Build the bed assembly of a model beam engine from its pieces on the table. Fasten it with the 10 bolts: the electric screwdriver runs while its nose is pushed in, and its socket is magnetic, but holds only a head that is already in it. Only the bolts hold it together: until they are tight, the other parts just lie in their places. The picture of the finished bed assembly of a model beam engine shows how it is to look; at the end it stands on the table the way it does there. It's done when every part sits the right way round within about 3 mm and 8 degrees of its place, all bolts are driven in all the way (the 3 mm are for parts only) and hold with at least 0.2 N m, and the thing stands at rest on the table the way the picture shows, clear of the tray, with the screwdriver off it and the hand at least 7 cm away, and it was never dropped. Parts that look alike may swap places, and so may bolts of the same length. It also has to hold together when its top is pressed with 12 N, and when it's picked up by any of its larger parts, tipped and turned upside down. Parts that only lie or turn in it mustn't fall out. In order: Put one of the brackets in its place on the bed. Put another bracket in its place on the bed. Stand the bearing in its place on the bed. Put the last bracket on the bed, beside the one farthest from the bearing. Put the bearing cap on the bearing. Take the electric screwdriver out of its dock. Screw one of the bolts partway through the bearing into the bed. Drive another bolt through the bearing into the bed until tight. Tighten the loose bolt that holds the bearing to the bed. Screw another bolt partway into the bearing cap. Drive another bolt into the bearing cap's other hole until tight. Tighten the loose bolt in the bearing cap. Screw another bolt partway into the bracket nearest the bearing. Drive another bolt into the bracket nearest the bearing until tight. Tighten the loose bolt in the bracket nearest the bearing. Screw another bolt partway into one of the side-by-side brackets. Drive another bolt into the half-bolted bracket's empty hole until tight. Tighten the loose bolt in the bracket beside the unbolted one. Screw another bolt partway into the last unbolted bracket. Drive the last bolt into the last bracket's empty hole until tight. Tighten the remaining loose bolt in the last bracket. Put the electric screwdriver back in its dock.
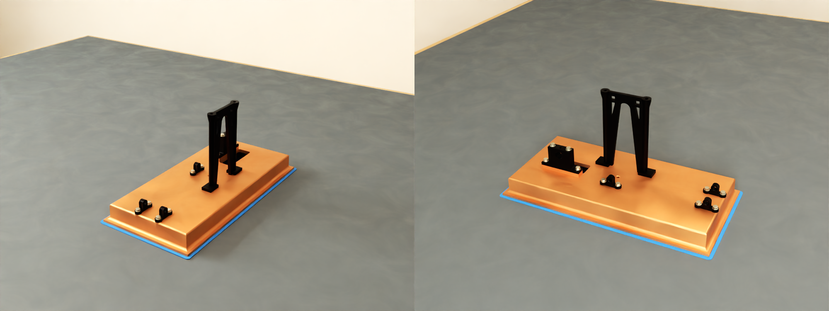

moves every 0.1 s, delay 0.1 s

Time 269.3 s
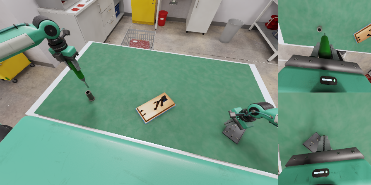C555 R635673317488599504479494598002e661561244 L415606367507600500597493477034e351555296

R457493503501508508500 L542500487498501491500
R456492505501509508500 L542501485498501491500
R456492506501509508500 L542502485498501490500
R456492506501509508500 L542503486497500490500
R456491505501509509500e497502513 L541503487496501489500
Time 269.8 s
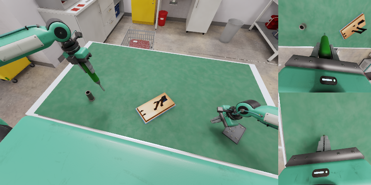C555 R610669320474596508496491600002e659564248 L439606360525597497594475475034e355558303

R455491505500509509500 L540503488496501489500e510506515
R454490506500510509500 L541503489496501489500
R454490505500510509500 L542502489496501490500
R455491504501510509500 L543504489495501490500
R456491505501510509500 L545505489495501490500
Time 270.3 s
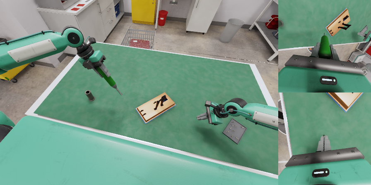C555 R586664323461591514515492598002e657565255 L461608355542590489587457476034e361562311

R456492505500509509500 L545506490495501490500
R456492505500509509500 L545507489495501490500
R456492505500509508500 L546507489494501491500e523515521
R458492505500508508500 L546508488494501492500
R460491505500507507500 L546506490495501492500
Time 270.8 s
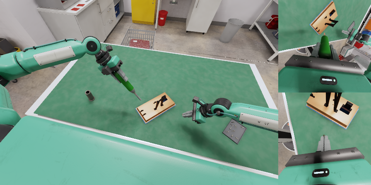C555 R563661326451585521532496594002e653570263 L485613350556580479578441480034e372571322

R461492504500507506500 L547506490495501493500
R465488505500506505500 L545502490496501494500
R470487505500504504500e490507516 L541502489497501495500e529512518
R478486505500502502500 L532501491498500496500
R485487503500501501500 L522501494498500497500
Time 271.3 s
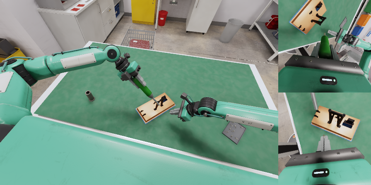C555 R546656329446580525542500591002e648576270 L507616345563572472571432483034e385578331

R492491501 L511501497
hold
hold
R500499499
hold
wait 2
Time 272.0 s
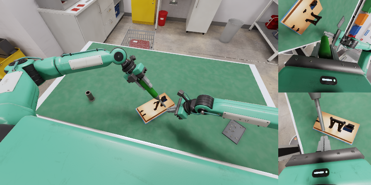C555 R543654330445580525542500591002e647575272 L512617344564571471570430484034e388580332

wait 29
R499498499
R499496500
R499494501
R498494501
R498494501
R497493501
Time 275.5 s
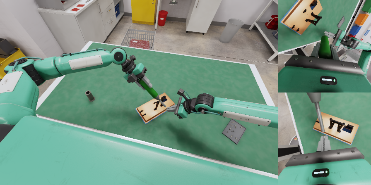C555 R542652331445580525542500591002e647575272 L512617344564571471570430484034e387580332

R497492501
R496494501
R497495501
R498496500
R498496500
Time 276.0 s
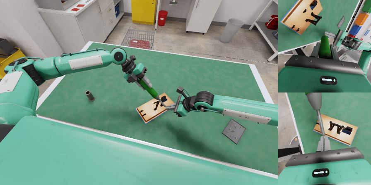C555 R541649332446580525542500591002e647574273 L512617344564571472570430484034e387580332

hold
R497497500
hold
hold
hold
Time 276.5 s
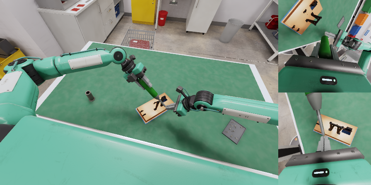C555 R541649332446580525542500591002e646574274 L511617345564571472570430484034e387579332

R498498500
hold
R497498500
hold
R497497500 L502500497
hold
R497496500
R496495500
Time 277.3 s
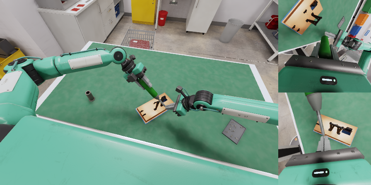C555 R540649332446580525542500591001e646574274 L511617345564571472570431484034e387579332

R495494500
R495494501
R496494501
R498495500
hold
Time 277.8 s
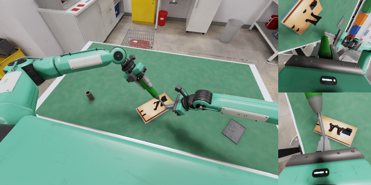C555 R540648332446581525542500591002e646574275 L511616345565571472570430484034e387579332

R498496501
hold
R498498500
R500500500
R501500499e500499501
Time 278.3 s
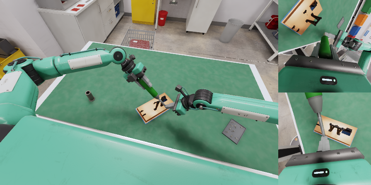C555 R540648332446581525542500591000e646574275 L511617345564571473570431484033e387579332

R501500499
R500500500
R499499499500500500500 L499498499500500499500
hold
hold
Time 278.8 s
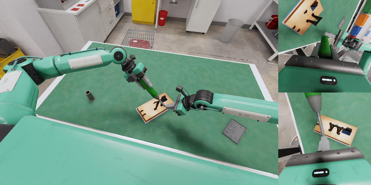C555 R540648332446580525542500591000e646573275 L511616345564572473571431484033e387579332

hold
hold
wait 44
R500499499500500500515
hold
hold
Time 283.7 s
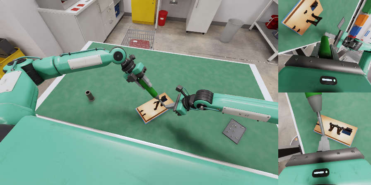C555 R540648332446580525542501591015e646573275 L511616345564572473570431484033e387579332

hold
hold
R505494496 L497492502500500501500
R513488492 L493484508500500502500
R528489487502498498500 L499475517500499506500
R542497483505495495503 L511471524500497511500
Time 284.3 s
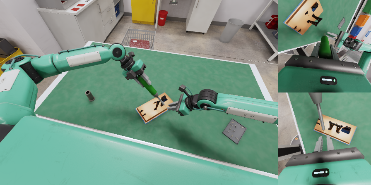C555 R546645330446581525541499591015e650570269 L510612348561574473573434484033e388576333

R552505483506493492500e520484462 L526476529501495518500
R555510485507492490496 L536489531502493523500
R554513485507490489500 L540504527504491525500
R553516484507488487500 L540515522507488527500e578472525
R553517484506486486500e508489473 L537523513510486527500
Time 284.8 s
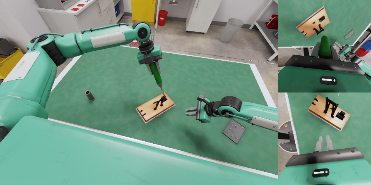C555 R573650322457586528524482595012e658563249 L526609363530594483595469494033e419561349

R554516487505485485500 L534529506511485524500
R554515488503485484500 L527534500511487518500
R552517485501484484500 L520538498509490513500
R552516485500483484503 L512533498506493508500
R551514486499482484497e502494490 L504524498
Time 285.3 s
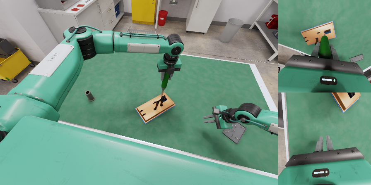C555 R601659316474594522491474596015e661560237 L539627365500600502599500512033e447560352

R551513488498482485500 L499512499
R551513489496481486500 L498504499
R551514487494482488500
R550515485494483489500
R551516484494484491500e500499501
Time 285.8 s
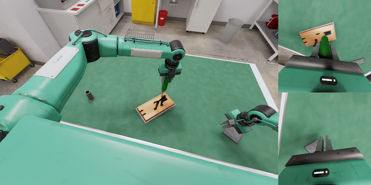C555 R628666310491599510456487589009e662557233 L540629365500600502599500513033e448561351

R549517484494485492500
R544520486494488494503
R534525488495491495503
R520524493497495497500
R508522496499497498497
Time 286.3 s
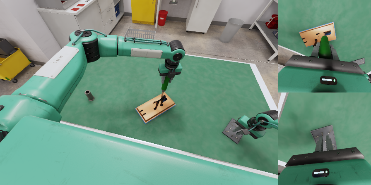C555 R648678304499600500439499579012e661559236 L540629365500600502599500512033e447561351

R501513498
hold
R498499499
hold
hold
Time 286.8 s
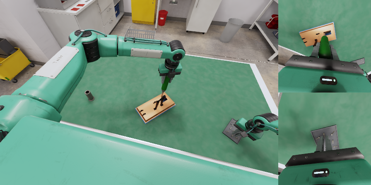C555 R649682303500600500438500578007e661561238 L540629365500600502599500513033e448561351

hold
hold
hold
hold
hold
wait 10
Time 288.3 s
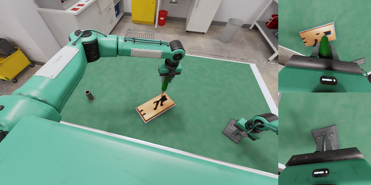C555 R649682303500600500438499578007e661561238 L540629365500600502599500512033e448561351

hold
hold
hold
hold
hold
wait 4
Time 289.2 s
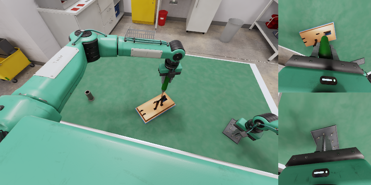C555 R649682303500600500438499578007e661561238 L540629365500600502599500512033e448561351

hold
hold
hold
hold
hold
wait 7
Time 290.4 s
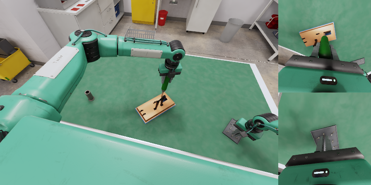C555 R649682303500600500438499578007e661561238 L540629365500600502599500512033e448561351

hold
hold
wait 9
R500500499
R501501499
R501503500
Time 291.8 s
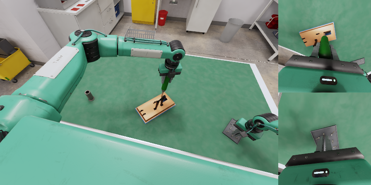C555 R649682303500600500438499578007e661561238 L540629365500600502599500512033e448561351

R501503500
R500503499
R500503499e499506501
R500503499
R500504499
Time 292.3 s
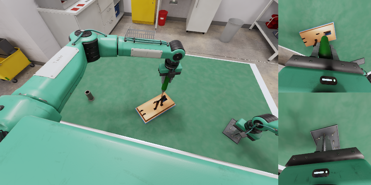C555 R650685304499600500438499578007e660563238 L540630365500600502599500512033e448561351

R499503499
R499502499
hold
R500500499
hold
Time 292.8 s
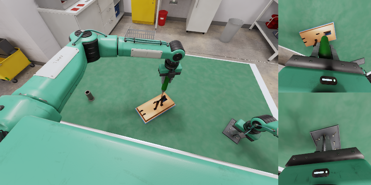C555 R650687303499600500438500578007e660564239 L540630365500600502599500512033e448561351

hold
R499499500
R498500500
hold
hold
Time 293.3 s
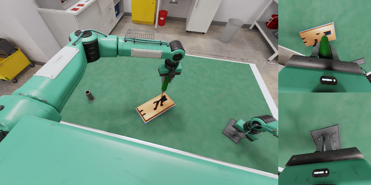C555 R650687304500600500438499578007e660564239 L540630365500600502599500512033e448561351

R499500499
R500500499
R499499499
hold
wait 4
R500499499
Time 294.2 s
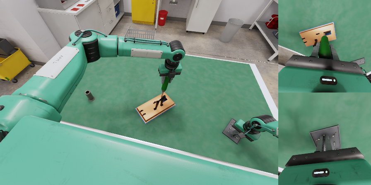C555 R650687304499600500438499578007e660564239 L540630365500600502599500512033e448561351

hold
R500499499500500499493
hold
hold
hold
hold
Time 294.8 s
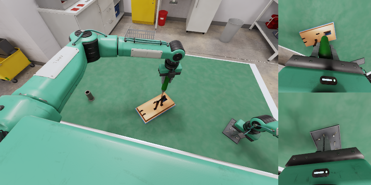C555 R650687303500600500438500578002e660564239 L540630365500600502599500512033e448561351

hold
hold
hold
hold
hold
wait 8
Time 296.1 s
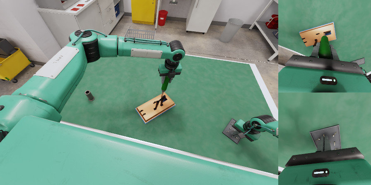C555 R650687303500600500438500578002e660564239 L540630365500600502599500512033e448561351

hold
hold
hold
hold
hold
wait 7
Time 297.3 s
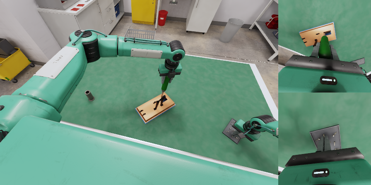C555 R650687303500600500438500578002e660564239 L540630365500600502599500512033e448561351

hold
hold
hold
hold
hold
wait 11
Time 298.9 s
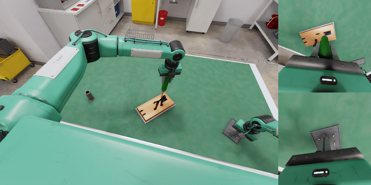C555 R650687303500600500438500578002e660564239 L540630365500600502599500512033e448561351

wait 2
L498498499
L497499498
L497500498
L497502498
L498502499
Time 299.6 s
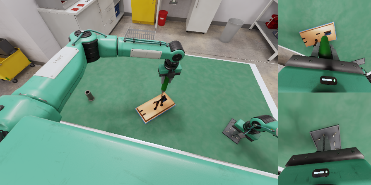C555 R650687303500600500438500578002e660564239 L539630365500600502599500512033e447562351

L498502498
L499502498
L498502498
L499502499
L499501499
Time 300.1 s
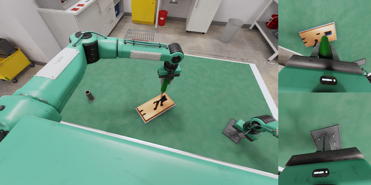C555 R650687303500600500438500578002e660564239 L539633364500600502599500512033e447563351

L499500499
L498499499
L498499499
hold
L499499499
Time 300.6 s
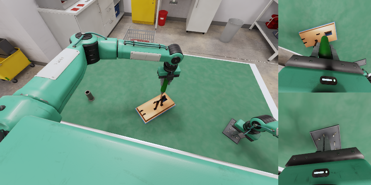C555 R650687303500600500438500578002e660564239 L539634364500600502599500512033e447564351

L499500499
L499500499
L499498499
hold
L499496499
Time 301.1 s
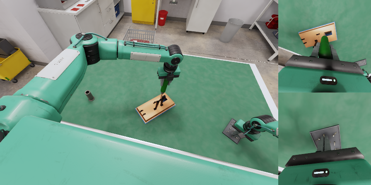C555 R650687303500600500438500578002e660564239 L539634364500600502599500512033e447564351

hold
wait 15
L498498499
hold
hold
hold
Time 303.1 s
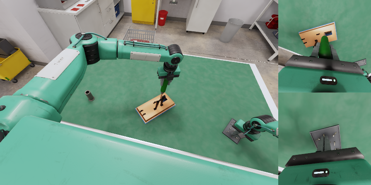C555 R650687303500600500438500578002e660564239 L539634364500600502599500512033e447564351

hold
L499499499
hold
L499499499
L499499500
hold
L498499500
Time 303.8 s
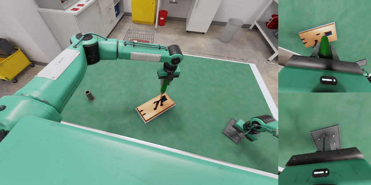C555 R650687303500600500438500578002e660564239 L539635364500600502599500512033e447564351

L498499499
L498500499
hold
hold
L499499499
hold
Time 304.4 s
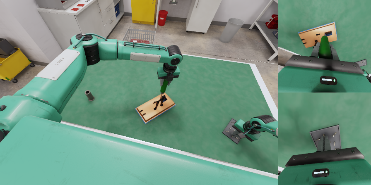C555 R650687303500600500438500578002e660564239 L539635364500600502599499512033e447565351

L499499499
L499499499
hold
hold
L498499499
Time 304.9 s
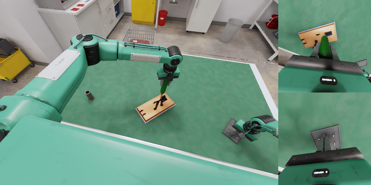C555 R650687303500600500438500578002e660564239 L539636364500600502599500512033e447565351

hold
L498500499
L499498499
hold
hold
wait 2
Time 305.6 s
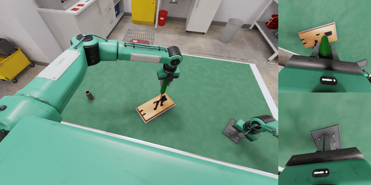C555 R650687303500600500438500578002e660564239 L539636364500600502599500512033e447565351

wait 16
L498500499
L499501499
L499502499
hold
L499502500
L499502499
L499502499
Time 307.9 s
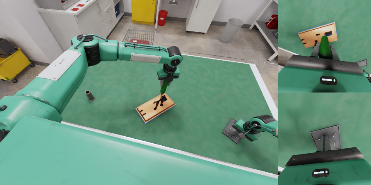C555 R651687304500600500438500578002e660564240 L539636365500600502599500513033e447566351

hold
hold
hold
L498502499
hold
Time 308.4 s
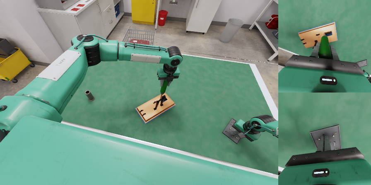C555 R650687304500600500438500578002e660564240 L539637365500600502599500513033e447566351

hold
L499503499
hold
hold
hold
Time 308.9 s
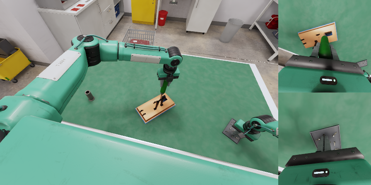C555 R650687304500600500438500578002e660564240 L539637365500600502599500513033e447566351

hold
L498502500
hold
hold
L499503499
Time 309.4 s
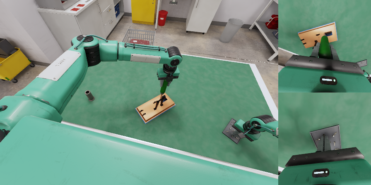C555 R650687304500600500438500578002e660564240 L539637365500600502599500513033e447566351

hold
hold
hold
hold
L499500499
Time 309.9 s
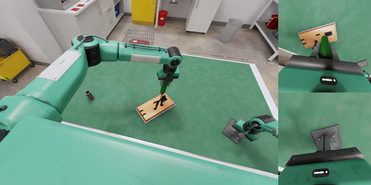C555 R651687304500600500438500578002e660564240 L539637365500600502599500513033e448566351

L499499499
L499498499
hold
L498499499
hold
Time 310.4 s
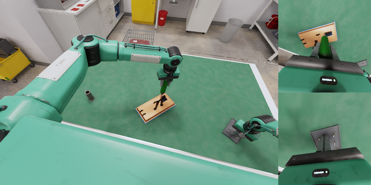C555 R650687304500600500438500578002e660564240 L539637364500600502599500512033e447566351

hold
hold
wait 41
R498495499 L499498499
R497484500 L499495499
R491474502501501501500 L499492499
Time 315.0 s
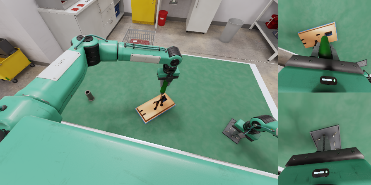C555 R650686303500600500438500578002e660563238 L539637364500600502599500513033e447566351

R476472504501504502500 L499487499
R462475506501507504500 L498485499
R451482509502510505500 L498485500
R446488510502512507500 L498485500
R444492511502513508500e498502517 L499483499
